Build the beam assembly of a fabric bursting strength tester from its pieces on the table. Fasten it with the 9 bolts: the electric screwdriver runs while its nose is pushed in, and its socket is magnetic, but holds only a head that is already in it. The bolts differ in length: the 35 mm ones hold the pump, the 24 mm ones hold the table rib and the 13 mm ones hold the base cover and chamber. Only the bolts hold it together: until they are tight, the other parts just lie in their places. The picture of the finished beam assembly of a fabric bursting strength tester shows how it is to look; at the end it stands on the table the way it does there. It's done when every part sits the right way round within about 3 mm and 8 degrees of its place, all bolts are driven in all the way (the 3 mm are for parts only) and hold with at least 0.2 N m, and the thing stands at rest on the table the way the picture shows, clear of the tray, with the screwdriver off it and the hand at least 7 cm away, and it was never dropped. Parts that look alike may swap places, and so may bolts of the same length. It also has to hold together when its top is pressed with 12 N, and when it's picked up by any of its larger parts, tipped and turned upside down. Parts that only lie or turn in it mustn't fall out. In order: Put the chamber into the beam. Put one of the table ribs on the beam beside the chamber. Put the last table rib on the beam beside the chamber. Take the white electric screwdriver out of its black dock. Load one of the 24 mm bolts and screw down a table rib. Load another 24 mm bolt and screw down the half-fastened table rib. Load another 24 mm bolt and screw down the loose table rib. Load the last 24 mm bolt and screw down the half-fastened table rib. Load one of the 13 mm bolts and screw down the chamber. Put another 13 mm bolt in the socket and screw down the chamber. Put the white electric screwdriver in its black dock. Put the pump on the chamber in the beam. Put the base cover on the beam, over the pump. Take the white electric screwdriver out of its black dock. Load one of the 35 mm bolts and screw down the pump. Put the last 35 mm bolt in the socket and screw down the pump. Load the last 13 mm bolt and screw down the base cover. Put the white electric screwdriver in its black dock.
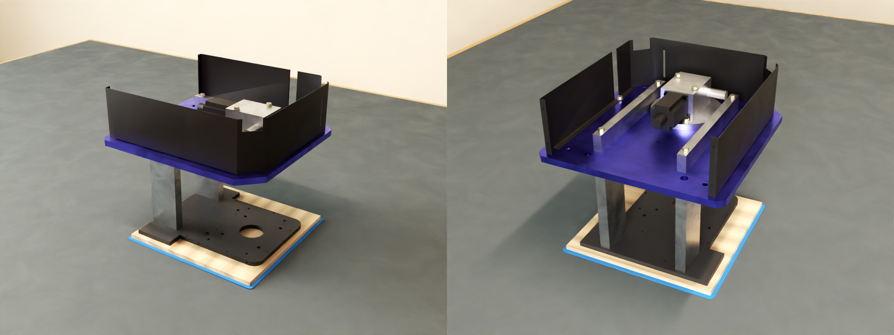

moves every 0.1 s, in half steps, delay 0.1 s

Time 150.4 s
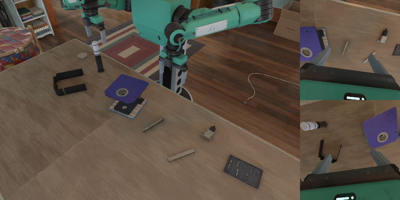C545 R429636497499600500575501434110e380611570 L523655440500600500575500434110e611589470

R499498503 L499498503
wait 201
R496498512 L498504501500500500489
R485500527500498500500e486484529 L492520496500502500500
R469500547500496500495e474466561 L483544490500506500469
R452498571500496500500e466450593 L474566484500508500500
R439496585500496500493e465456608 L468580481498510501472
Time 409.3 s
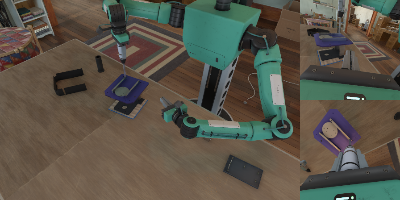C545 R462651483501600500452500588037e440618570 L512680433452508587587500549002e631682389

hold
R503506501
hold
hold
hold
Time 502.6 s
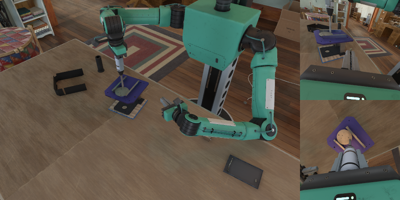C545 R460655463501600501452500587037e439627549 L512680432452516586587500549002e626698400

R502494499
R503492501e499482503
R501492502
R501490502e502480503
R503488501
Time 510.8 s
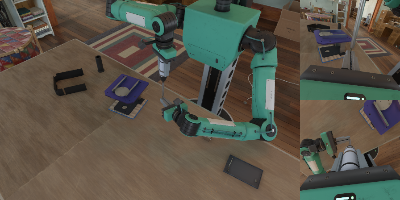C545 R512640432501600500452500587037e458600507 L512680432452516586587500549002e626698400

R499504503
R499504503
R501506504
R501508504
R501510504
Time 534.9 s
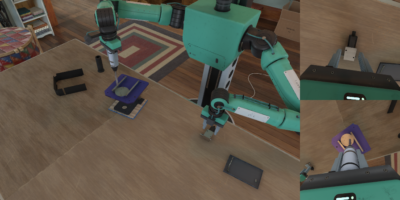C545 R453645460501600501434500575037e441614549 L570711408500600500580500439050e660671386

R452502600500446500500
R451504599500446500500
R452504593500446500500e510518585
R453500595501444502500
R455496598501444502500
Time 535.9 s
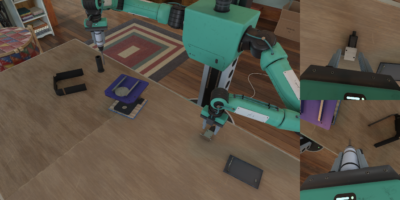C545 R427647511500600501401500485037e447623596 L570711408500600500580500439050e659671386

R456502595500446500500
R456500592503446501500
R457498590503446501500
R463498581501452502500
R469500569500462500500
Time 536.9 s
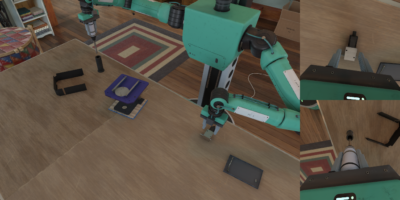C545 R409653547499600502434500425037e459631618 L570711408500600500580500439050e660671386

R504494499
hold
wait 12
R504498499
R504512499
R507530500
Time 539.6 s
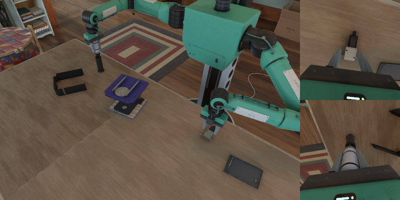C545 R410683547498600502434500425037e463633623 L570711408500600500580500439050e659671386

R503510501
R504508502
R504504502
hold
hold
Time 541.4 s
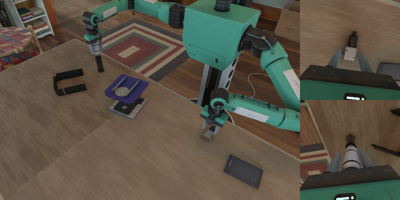C545 R411683547498600502434500425055e463633623 L570711408500600500580500439050e659671386

R502422499
R503420501
R506426501
R504442499
R503462501500500500503
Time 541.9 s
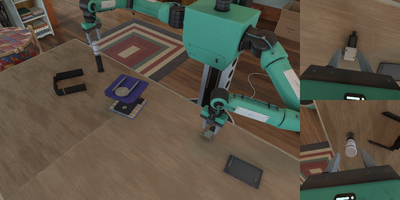C545 R411664547498600502434500425060e462632621 L570711408500600500580500439050e659671386

R503482501
R503494501
R503498501500500500496
hold
hold
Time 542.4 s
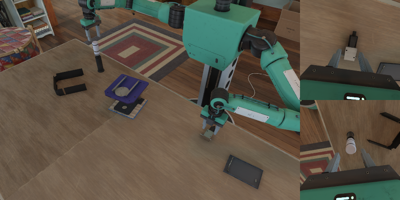C545 R411661547498600502434500425059e461631620 L570711408500600500580500439050e659671386

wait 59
L503502501
L503514498500502500500
L505526497
L505532497
L503534501
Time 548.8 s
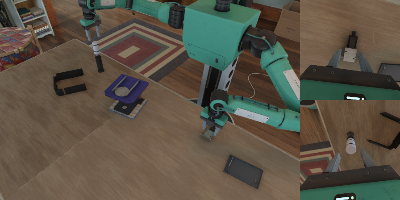C545 R411661547498600502434500425059e461631621 L570714407500600500579500439050e660672387

L503528501
L501518502
L503508501
hold
hold
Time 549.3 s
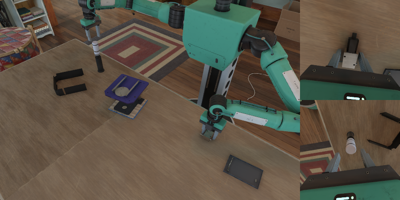C545 R411661547498600502434500425059e461631621 L570721407500600500579500439050e661674388

L500498500500500500460
L500498500500500500460
L503500501500500500460
L503500501500500500490
L503500501500500500490
L503500501500500500490
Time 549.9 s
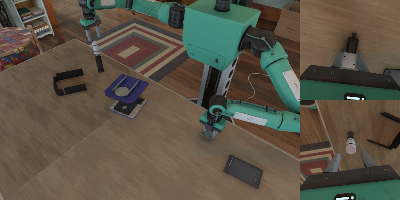C545 R411661547498600502434500425059e461631621 L570721407500600500579500439035e661674388

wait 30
R501498497500502500497 L501494502
R494498487500512500500 L499476503
R486498476500524500495 L489452502
R474498462500538500500 L470434509500498500500
R466498450498550501493e466486450 L450424519e427484477
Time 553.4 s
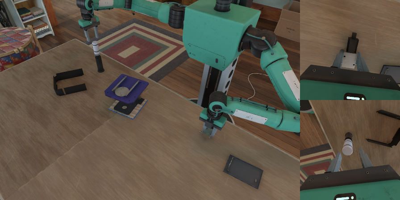C545 R408661543499600502425500433051e459631618 L569714408500600500579500439035e659673387

R466496443498556501500 L437420528500498500500e412458466
R465494441498560501494 L433418533501496502500e405432460
R464498440498562501500e465488437 L430420536500496500500e402418463
R460498438499562503494 L427422538500496500500e398406470
R461498439499560503500 L423426540e398406482
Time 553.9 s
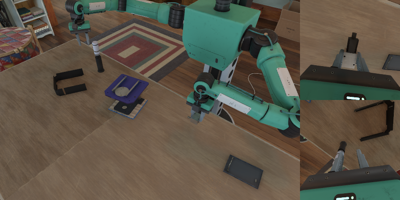C545 R398661528499600501402500480032e450628604 L551694416501600500581499441035e637661379

R462502441498560501493 L423432543501496502500e400424495
R461500442498560501500 L418438543501496502500e399430504
R460506440498560501494e476496425 L414450544498496501500
R461518442498560501500 L409464545498496501500
R462530444499560503500 L408478546501496502500
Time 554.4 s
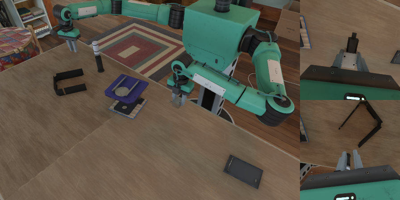C545 R387662512500600501406500535019e443626586 L528679427501600499583499444035e609640378

R464550447501558502500 L408492546501496502500
R467564445500554500500 L407496544499496503500e405490542
R471578447498552501500 L405498545499496503500
R474584450499548503500 L404496548499496503500
R474588450499546503500 L406496550498496501500
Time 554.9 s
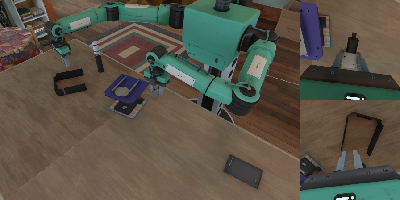C545 R377679498500600501436499577019e439628569 L503677439500600500585500448035e583637388

R475586452498544501500 L406496550498494501500
R477580460498540501500 L404496548
R483570471500532500500 L402496547501496502500e419488577
R491554487501518502500e504526456 L401498546499496503500
R499536498 L407500541499496503500
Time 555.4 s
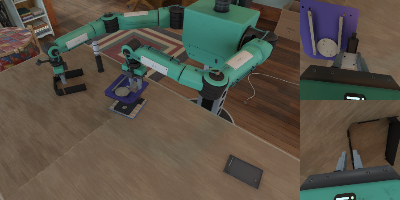C545 R370700487501600501466499594019e439638551 L476677452501600500587499451035e560634407

R502512503 L424500534499496503500
R504504502498500501500 L446512524
L472522512
L491528504
L500518500
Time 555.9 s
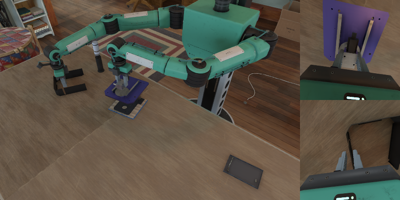C545 R370704487500600500467500594019e439639550 L461680459500600499588499453035e547633424

hold
hold
hold
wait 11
L503500498
L503506498
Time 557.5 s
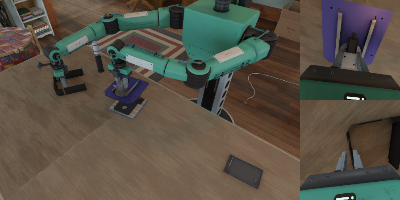C545 R370704487500600500467499594019e439639550 L461682459500600499588500453035e547635424

L503510498
L504512499
L504510499
L504506499
L504504499
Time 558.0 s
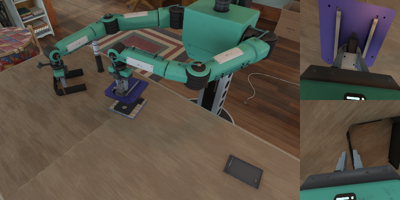C545 R370704487500600500467499594019e439639550 L461686459500600499588500453035e547637423

L504502499
L503502498
L501500497
L503500498
L506500501
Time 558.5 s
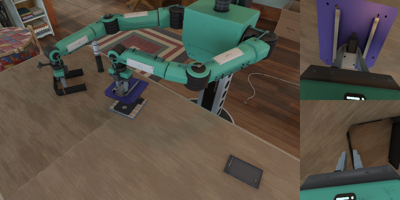C545 R370704487500600500467499594019e439639550 L461687458500600499588500453035e547638423

L507502503
L507502503
L505502504
L503502505
L502502503
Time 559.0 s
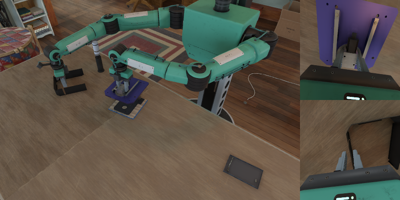C545 R370704487500600500467499594019e439639550 L461687458499600499588500453035e548638423

L501502502
L502502499
L502502496
L503502498
L504504499
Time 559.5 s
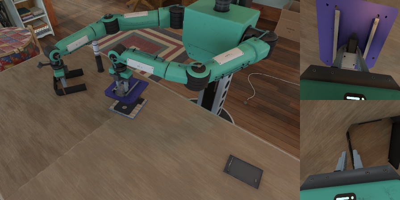C545 R370704488500600500467500594019e439639550 L461688458500600499588500453035e547638423

hold
hold
L504504499500498500500
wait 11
L504504499500498500514
L504502499500498500509
L503500501
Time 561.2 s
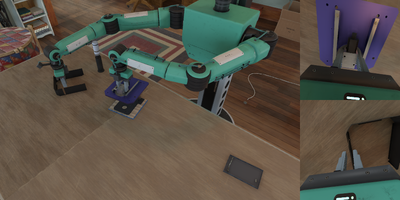C545 R370704487500600500467500594019e439639550 L461688458499600499588500453038e548638423

hold
L503494501
L504484499
L504472499500500500506
L503458501
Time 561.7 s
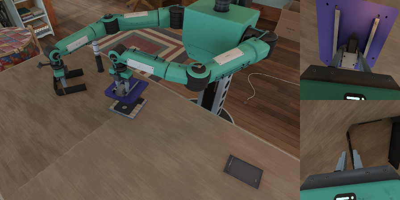C545 R370704487500600500467499594019e439639550 L461687458499600499588500453044e548638423

L501452502500500500504
L503456501e496472508
Re501504487 L504468499
L504484499
hold
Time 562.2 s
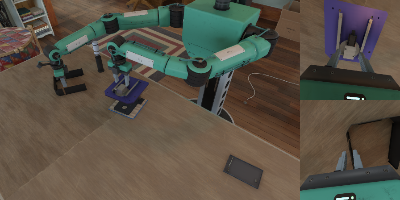C545 R370703487500600500467500594019e439638550 L461677458499600499588500453054e547632423

L500494500
hold
hold
hold
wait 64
L504498499500500500503
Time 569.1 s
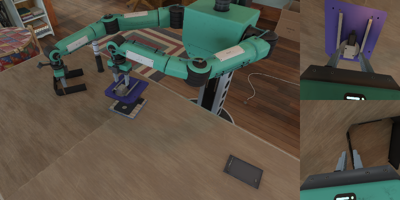C545 R370704487500600500467499594019e439639550 L461676458500600499588500453054e547633424

R508496502502500496500 L518500490e508498487
R512496504505500487500 L536504478499502498490
R521494505507500478500 L561510461498502497500
R526494506511500473500 L581516448498502494486
R524492508509500474500 L588516441498500494500e559514426
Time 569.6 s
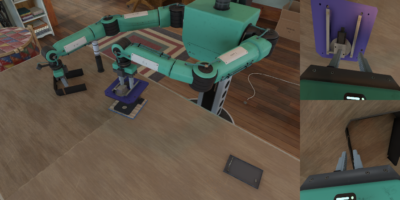C545 R372704488511599504467500594019e440639544 L470678453501600498588498453041e552633417

R521490505508500480500 L588516438498500494495
R514492507505500487500 L588516438496502493500
L590516437496502493495
L593520434497502492500
R507498503 L592518435497502492495e575508447
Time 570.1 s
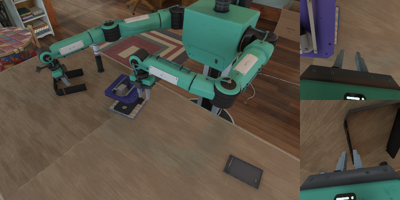C545 R375702489525596509467499594019e442641531 L492683436506600495587492452031e569637398

L593518434497502492500e579494449
L592520435497500492495e581476452
L592522433497500492500
L591518431496502493495e583494463
L588518431496502493500
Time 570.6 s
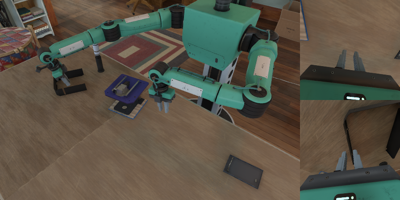C545 R375703489525596509467499594019e442640530 L516689418512599492586486451016e591635384

L589516432497502492495
L592518433497502492500
L594518432496502493500
L594522432496500493500e591500484
L593522434497500492500
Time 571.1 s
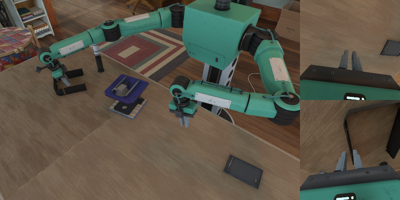C545 R375703489524596509467499594019e443640530 L540694400517598488584479450011e616637377

L590518437497502492500
L591518438497502492503
L588518438497500495500
L589516435497500495497e581496505
L592514435496502493500
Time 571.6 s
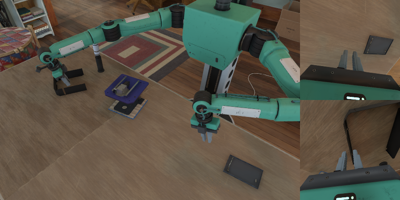C545 R375702489524597509467499594019e443640530 L563700383523596485582473450014e640637375

L591512438496502493500
L586516444497502492500
L574522449
L552528462498500497500
L531532479
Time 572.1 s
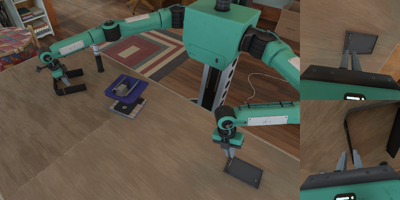C545 R375702489524597509467499594019e442640530 L585705368528595483580468449009e660637379

L514524493
L506510498
hold
hold
hold
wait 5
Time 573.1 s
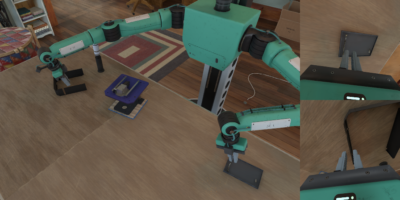C545 R375702489524597510467499594019e442640530 L587709366528594482580467450009e663639380

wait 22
R507506503
R511518505498500501500
R514532507
R517540510497500499500
R517546508
R515546504
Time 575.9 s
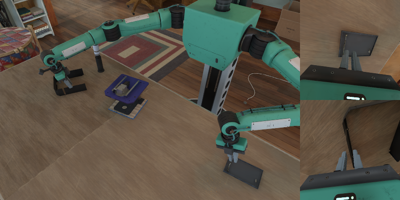C545 R377709490524597509467500594019e441643536 L587709366528594482580467450009e663639380

R512540504
R509528503
R508516504
hold
hold
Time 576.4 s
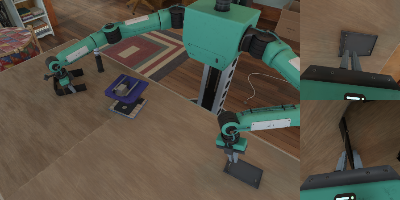C545 R380718490524597508467500594019e441648539 L587709366528594482580467450009e663639380

hold
R503498501500500500482
hold
hold
hold
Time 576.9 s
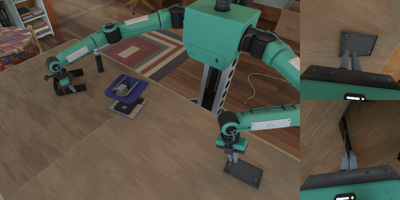C545 R380719490524597508467500594000e441648539 L587709366528594482580467450009e663639380

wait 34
R502496503
R502482503
R502460503
R503430501
R503410498
R503398501
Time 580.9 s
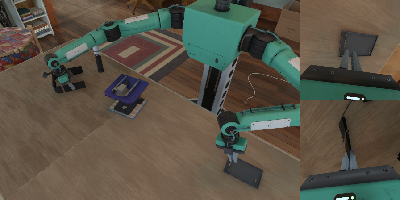C545 R380711491525597508467501594000e440644541 L587709366528594482580467450009e663639380

R502394503501500502500
R504392502
R506392498
R521398495500496500500
R538408491500492500500
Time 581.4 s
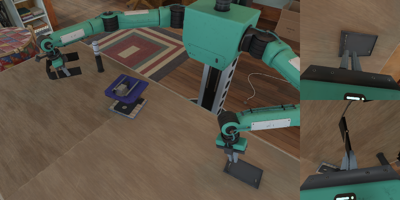C545 R380684491524597508467500594000e439632545 L587709366528594482580467450009e663639380

R559428487500488500500
R576452477500484500500
R590476473500480500500
R599492474502480499500
R603498474502480499500
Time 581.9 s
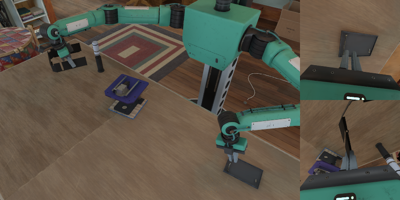C545 R396668485522597510456500590000e439627554 L587709366528594482580467450009e663639380

R605498470500480500500e501488512
R605500470500478500500
R604500468500478500500e500488493
R603500471501480497500
R604498471501480497500
